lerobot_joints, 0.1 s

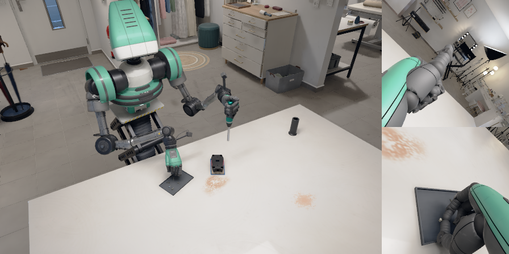R joints 31 16 -50 106 -10 -96 69, 485 -55 774, 4 -3 -100, 92 -39 4, 0, tips 18 40 106, 19 52 108, 7 44 67, -10 41 60, -21 40 54. L joints 24 13 7 117 58 -52 59, 579 150 1107, 34 -94 0, -94 -34 -3, 0, tips 65 -95 80, 22 -39 70, 5 -37 70, -11 -34 68, -28 -40 73. Torso joints 230. Base. Camera 1316 -553 1738, -67 47 -58, 60 80 -4
{"right_j1.pos": 30.8, "right_j2.pos": 15.5, "right_j3.pos": -49.5, "right_j4.pos": 105.9, "right_j5.pos": -10.3, "right_j6.pos": -96.3, "right_j7.pos": 69.0, "right_grip.pos": 0, "right_thumb_x.pos": 17.8, "right_thumb_y.pos": 39.5, "right_thumb_z.pos": 105.9, "right_index_x.pos": 19.1, "right_index_y.pos": 52.4, "right_index_z.pos": 107.6, "right_middle_x.pos": 6.7, "right_middle_y.pos": 43.8, "right_middle_z.pos": 67.5, "right_ring_x.pos": -9.7, "right_ring_y.pos": 41.3, "right_ring_z.pos": 59.7, "right_little_x.pos": -21.2, "right_little_y.pos": 40.4, "right_little_z.pos": 54.1, "left_j1.pos": 24.5, "left_j2.pos": 12.7, "left_j3.pos": 6.9, "left_j4.pos": 117.0, "left_j5.pos": 57.9, "left_j6.pos": -52.4, "left_j7.pos": 59.0, "left_grip.pos": 0, "left_thumb_x.pos": 65.3, "left_thumb_y.pos": -94.8, "left_thumb_z.pos": 79.7, "left_index_x.pos": 21.7, "left_index_y.pos": -39.1, "left_index_z.pos": 69.8, "left_middle_x.pos": 4.6, "left_middle_y.pos": -37.0, "left_middle_z.pos": 70.4, "left_ring_x.pos": -11.0, "left_ring_y.pos": -33.9, "left_ring_z.pos": 68.0, "left_little_x.pos": -27.7, "left_little_y.pos": -40.0, "left_little_z.pos": 72.6, "t1.pos": 229.9, "forward.pos": 0.0, "left.pos": 0.0, "turn_left.pos": 0.0}

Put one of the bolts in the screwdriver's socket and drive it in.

{"right_j1.pos": 30.8, "right_j2.pos": 15.6, "right_j3.pos": -49.6, "right_j4.pos": 105.9, "right_j5.pos": -10.3, "right_j6.pos": -96.3, "right_j7.pos": 69.1, "right_grip.pos": 0, "right_thumb_x.pos": 17.8, "right_thumb_y.pos": 40.5, "right_thumb_z.pos": 105.7, "right_index_x.pos": 19.6, "right_index_y.pos": 51.1, "right_index_z.pos": 106.6, "right_middle_x.pos": 6.7, "right_middle_y.pos": 43.8, "right_middle_z.pos": 67.6, "right_ring_x.pos": -9.7, "right_ring_y.pos": 41.3, "right_ring_z.pos": 60.8, "right_little_x.pos": -20.8, "right_little_y.pos": 40.5, "right_little_z.pos": 54.0, "left_j1.pos": 24.6, "left_j2.pos": 12.8, "left_j3.pos": 6.8, "left_j4.pos": 117.1, "left_j5.pos": 57.6, "left_j6.pos": -52.7, "left_j7.pos": 59.2, "left_grip.pos": 0, "left_thumb_x.pos": 64.2, "left_thumb_y.pos": -95.3, "left_thumb_z.pos": 79.8, "left_index_x.pos": 21.8, "left_index_y.pos": -40.6, "left_index_z.pos": 65.9, "left_middle_x.pos": 4.6, "left_middle_y.pos": -38.9, "left_middle_z.pos": 66.4, "left_ring_x.pos": -11.0, "left_ring_y.pos": -35.4, "left_ring_z.pos": 64.8, "left_little_x.pos": -27.7, "left_little_y.pos": -39.9, "left_little_z.pos": 71.4, "t1.pos": 229.9, "forward.pos": 0.0, "left.pos": 0.0, "turn_left.pos": 0.0}
